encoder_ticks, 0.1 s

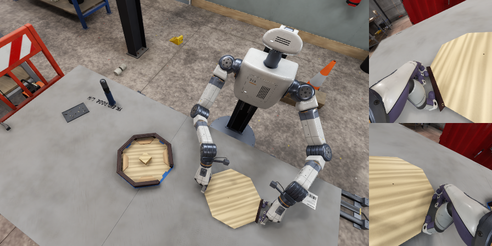R joints 48 7 -35 75 25 -72 38, 693 -24 -2, -1 29 -96, 100 2 0, 29, tips 15 16 107, 16 77 107, 6 44 74, -10 40 66, -21 39 60. L joints 48 42 -40 79 55 -61 29, 685 276 -3, 1 -29 -96, -100 -4 0, 27, tips 13 -19 106, 16 -77 107, 6 -44 72, -10 -41 65, -21 -39 59. Torso joints 553. Base. Camera 1017 -53 1048, -49 -22 -84, -47 88 5
2594,2131,1648,2899,2328,1228,2479,29,15,16,107,16,77,107,6,44,74,-10,40,66,-21,39,60,2596,2521,1593,2950,2673,1358,2379,27,13,-19,106,16,-77,107,6,-44,72,-10,-41,65,-21,-39,59,553,0,0,2048

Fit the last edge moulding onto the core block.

2598,2121,1643,2903,2319,1219,2494,32,25,14,107,16,78,108,6,44,74,-10,40,66,-21,40,60,2603,2516,1590,2958,2677,1348,2380,28,16,-17,107,16,-76,107,6,-44,73,-10,-41,65,-21,-39,59,553,0,0,2048
